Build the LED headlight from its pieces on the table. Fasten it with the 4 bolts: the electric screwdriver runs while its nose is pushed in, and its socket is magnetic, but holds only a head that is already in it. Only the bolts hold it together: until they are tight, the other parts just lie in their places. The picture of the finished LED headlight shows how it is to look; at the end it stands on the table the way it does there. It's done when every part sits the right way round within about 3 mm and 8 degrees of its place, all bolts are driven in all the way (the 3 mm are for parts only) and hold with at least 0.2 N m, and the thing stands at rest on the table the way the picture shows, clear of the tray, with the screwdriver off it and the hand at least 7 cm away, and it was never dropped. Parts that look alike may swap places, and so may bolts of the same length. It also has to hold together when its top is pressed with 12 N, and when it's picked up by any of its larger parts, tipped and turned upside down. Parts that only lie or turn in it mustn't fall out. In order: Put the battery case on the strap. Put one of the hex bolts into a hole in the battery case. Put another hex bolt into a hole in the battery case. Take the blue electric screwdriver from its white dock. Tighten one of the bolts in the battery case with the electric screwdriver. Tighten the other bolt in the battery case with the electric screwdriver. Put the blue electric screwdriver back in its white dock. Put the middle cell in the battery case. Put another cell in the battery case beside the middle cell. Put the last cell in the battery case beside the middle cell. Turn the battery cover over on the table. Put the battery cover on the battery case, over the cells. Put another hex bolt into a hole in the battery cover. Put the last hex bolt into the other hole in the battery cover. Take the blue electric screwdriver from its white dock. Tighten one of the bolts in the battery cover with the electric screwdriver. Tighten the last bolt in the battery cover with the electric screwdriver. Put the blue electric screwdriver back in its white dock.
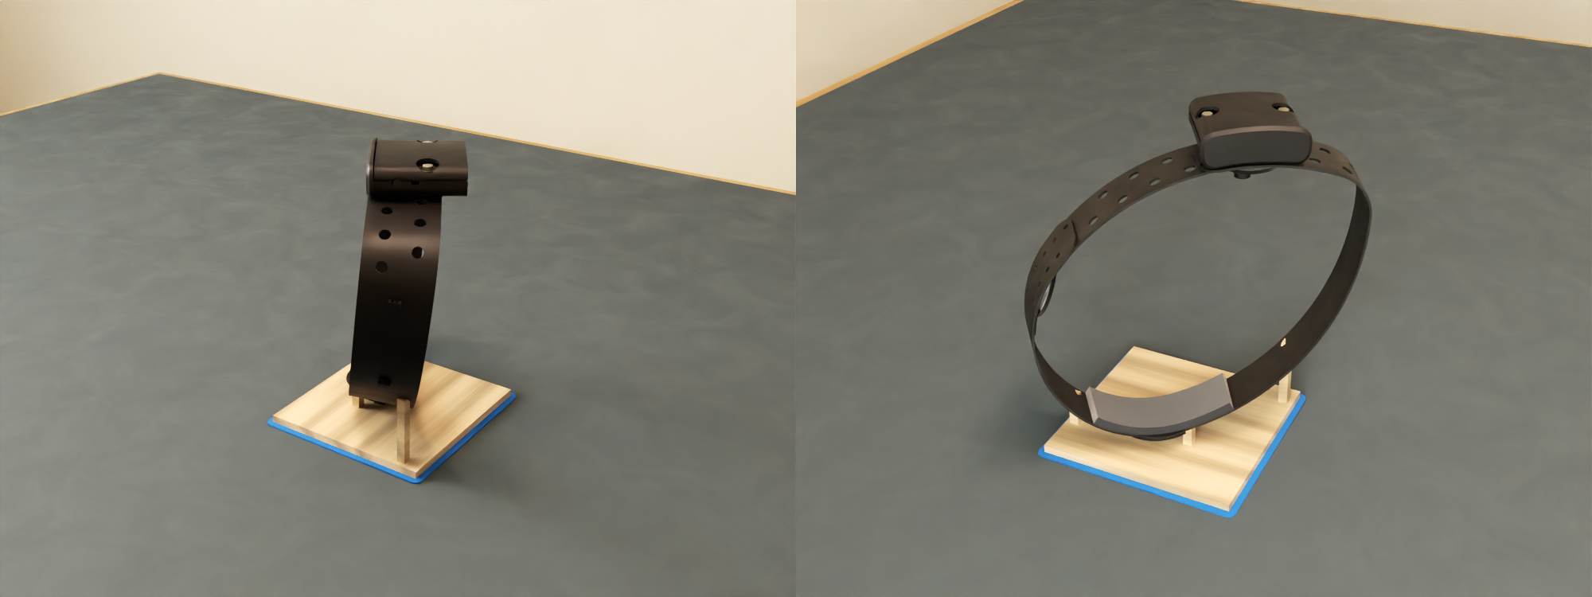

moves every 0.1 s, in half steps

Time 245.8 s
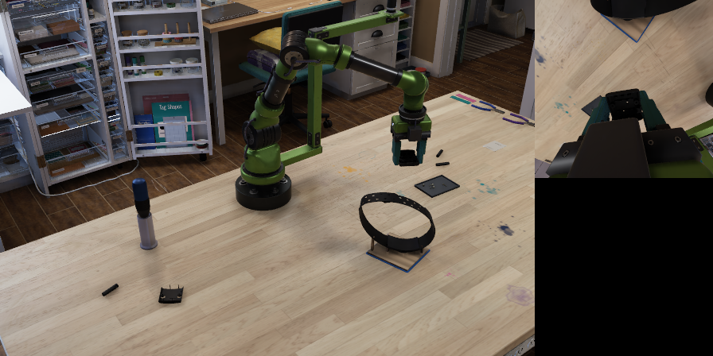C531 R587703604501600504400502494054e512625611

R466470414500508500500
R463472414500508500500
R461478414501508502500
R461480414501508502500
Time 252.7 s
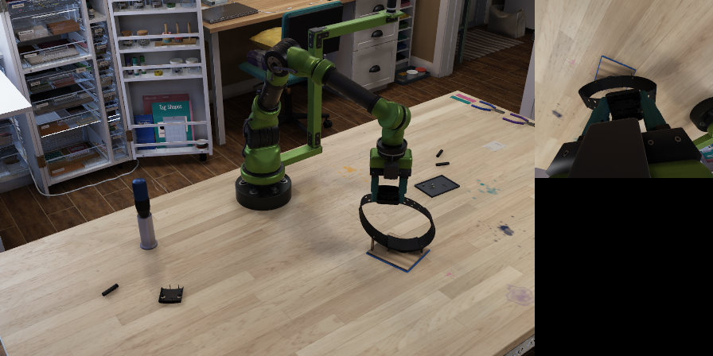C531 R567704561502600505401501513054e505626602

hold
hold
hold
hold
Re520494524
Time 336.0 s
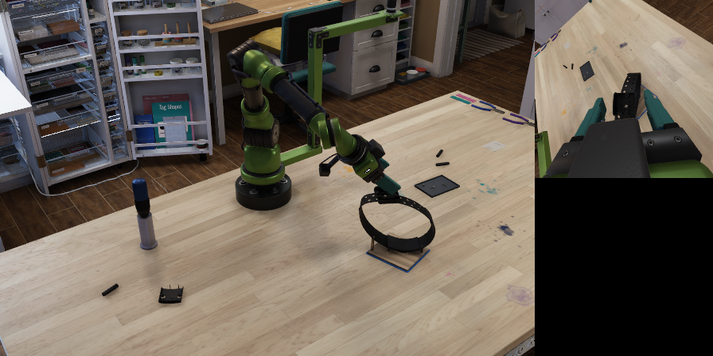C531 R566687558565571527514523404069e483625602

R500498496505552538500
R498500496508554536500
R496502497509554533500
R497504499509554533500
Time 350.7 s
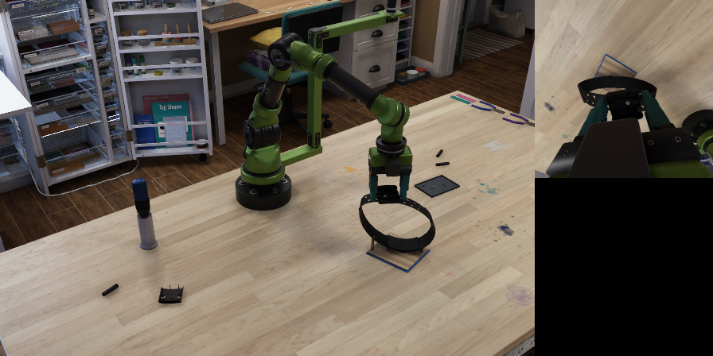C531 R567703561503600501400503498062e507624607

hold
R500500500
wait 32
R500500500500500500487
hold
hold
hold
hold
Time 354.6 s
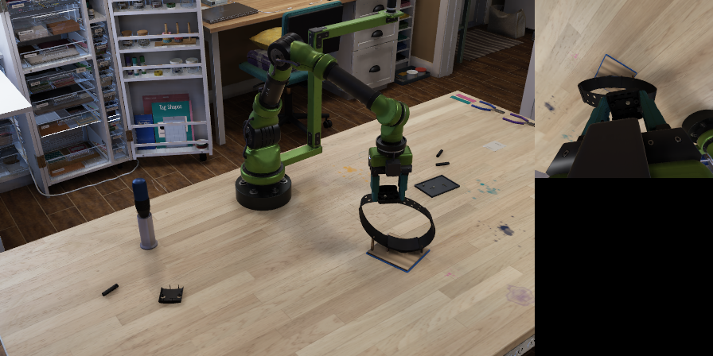C531 R567703561503600501400503498054e507624607

hold
hold
R500500500500500500494
hold
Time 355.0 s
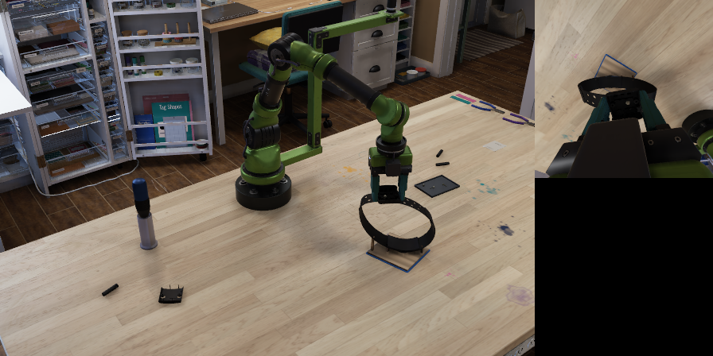C531 R567703561503600501400503498054e507624607

hold
hold
Re508500507
hold
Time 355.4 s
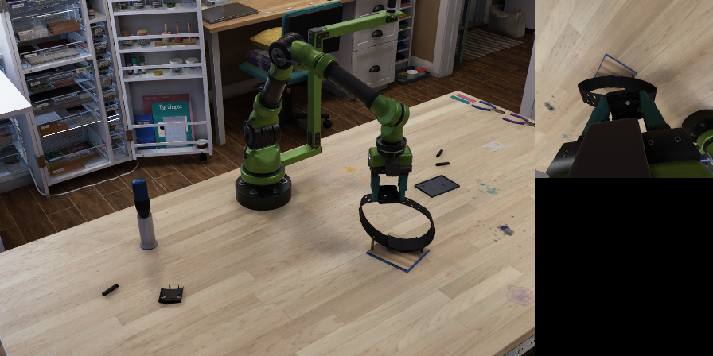C531 R567703561503600501400503498054e507624608

hold
hold
hold
hold
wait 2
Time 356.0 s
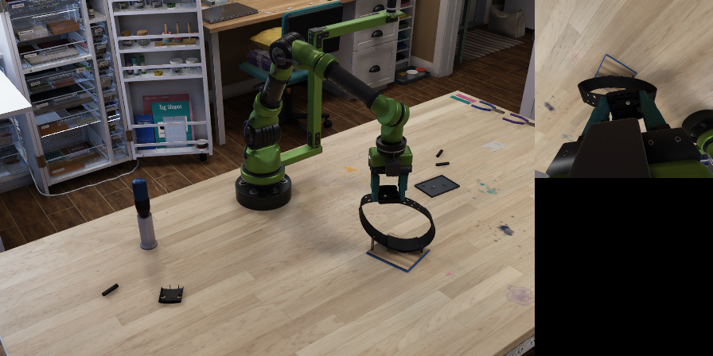C531 R567703561503600501400503498054e508624608

hold
hold
hold
hold
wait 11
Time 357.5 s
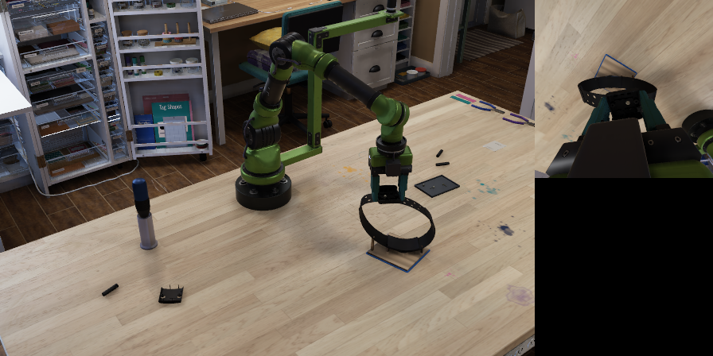C531 R567703561503600501400503498054e508624608

hold
hold
hold
hold
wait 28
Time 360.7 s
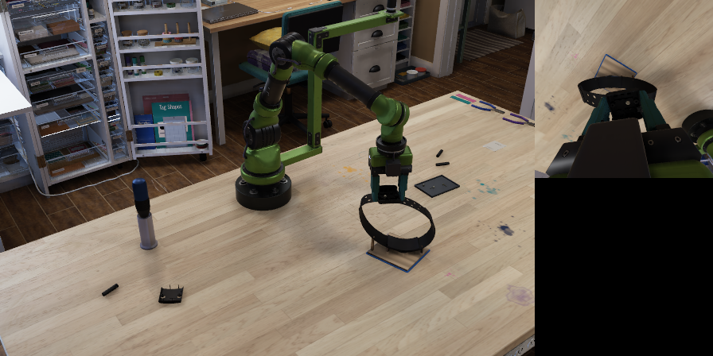C531 R567703561503600501400503498054e508624608

hold
R500500500504504503500
R499500498504510505500
R499500498504512505500
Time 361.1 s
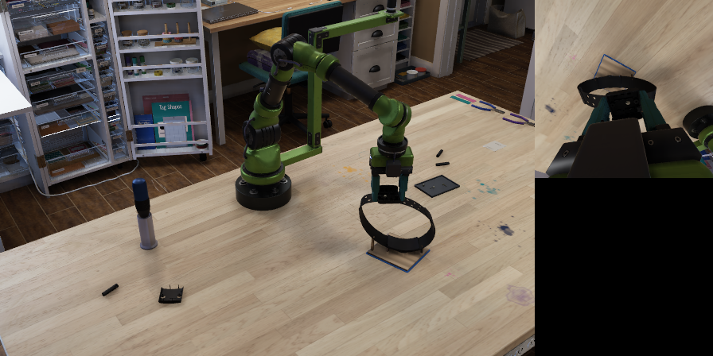C531 R567703561501600503400501503054e508625607

R500500500505512502500
R500500500504512500500
R500500500502512499500
R500502500502508499500
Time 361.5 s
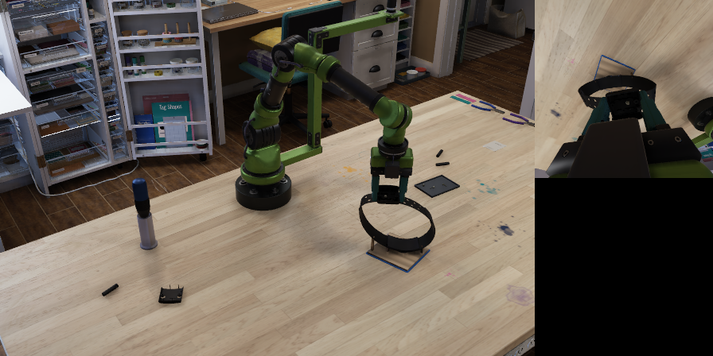C531 R567703561501600506401500511054e509625606

R500504500500504500500
R499502498500502500500
R499504498
hold
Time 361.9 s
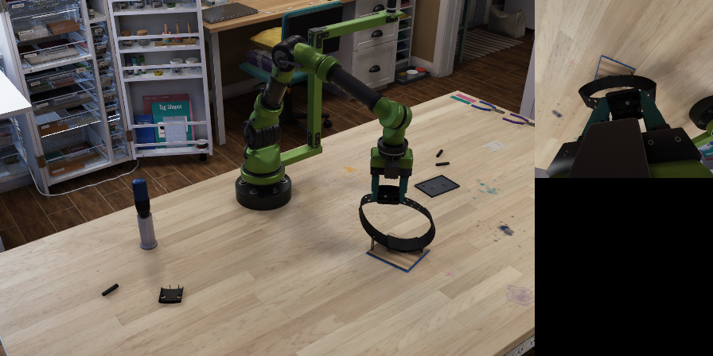C531 R567703561501600506401501513054e509625606

R498504496
R496504497
hold
hold
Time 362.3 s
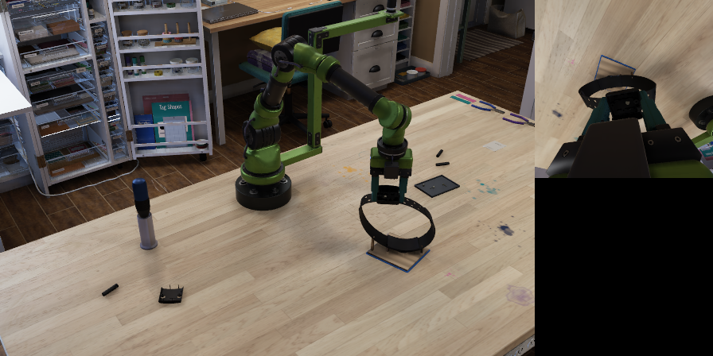C531 R567703561502600506401501513054e509625606

R499504498
R501504497
R501504497498500501500
hold
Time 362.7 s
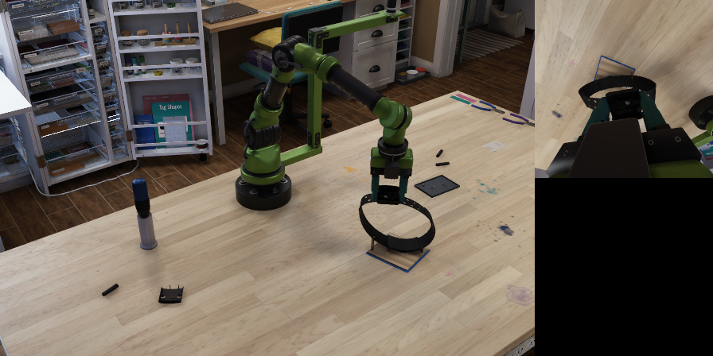C531 R567703560501600506401500513054e509626606

R499504498
hold
hold
hold
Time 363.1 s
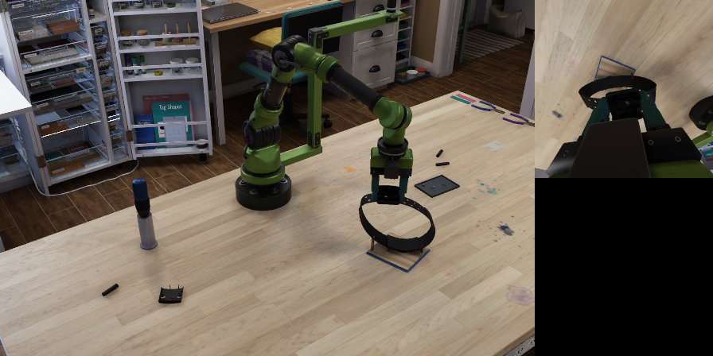C531 R567703560501600506401500513054e509625606

hold
Re515498517
hold
R500504500498500501500
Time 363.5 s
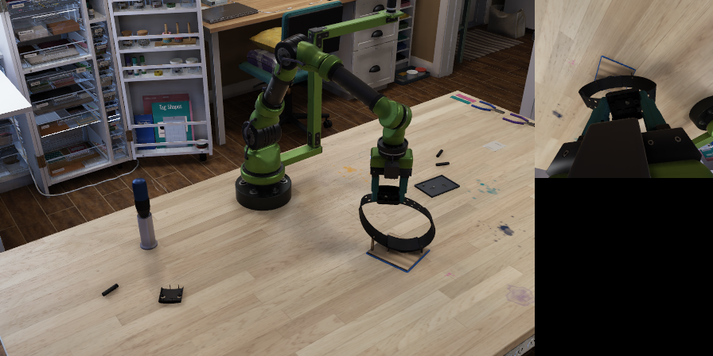C531 R567703560501600506401501513054e511625608

hold
hold
hold
hold
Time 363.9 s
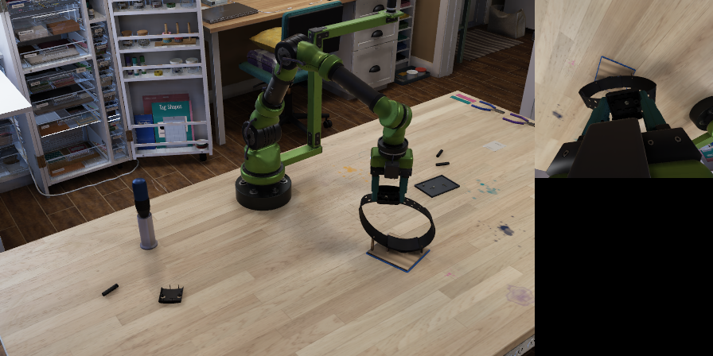C531 R567703560501600505401500513054e511625609

hold
hold
hold
hold
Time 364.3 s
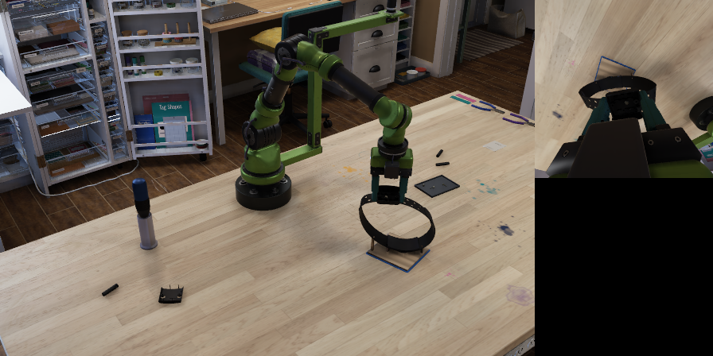C531 R567703560501600505401500513054e511625609

hold
hold
hold
hold
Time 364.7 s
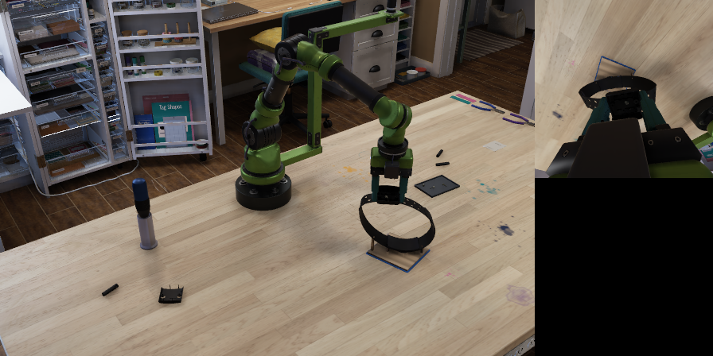C531 R567703560501600505401500513054e511625609

hold
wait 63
R500502500
R500500500
R500498500502500499500
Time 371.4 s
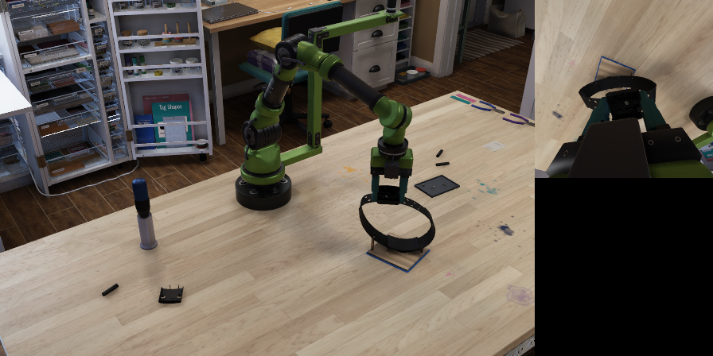C531 R567703560501600505401500513054e511625609

hold
hold
hold
hold
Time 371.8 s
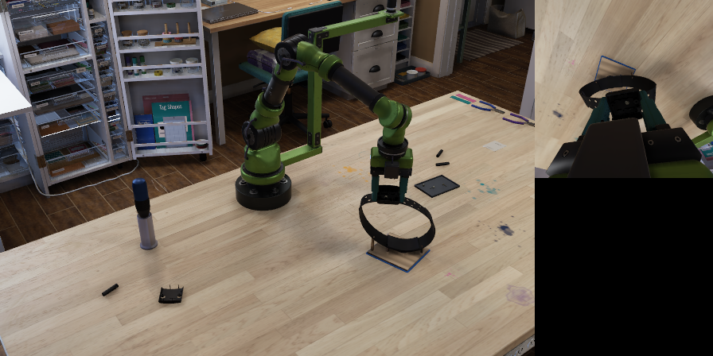C531 R567703560501600506401501513054e511625608

hold
hold
hold
R499498503
